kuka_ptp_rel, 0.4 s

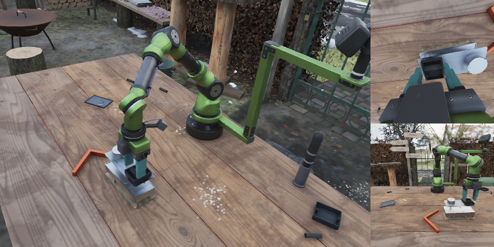R joints 8 41 47 82 -55 83 15, 450 178 137, 0 0 -100, 6 -100 0, 56. Camera 760 763 756, -53 -63 -56, -79 60 7

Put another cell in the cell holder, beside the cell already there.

PTP_REL {A1 -0.02, A2 -0.36, A3 0.01, A4 -0.30, A5 0.10, A6 0.62, A7 -0.46}
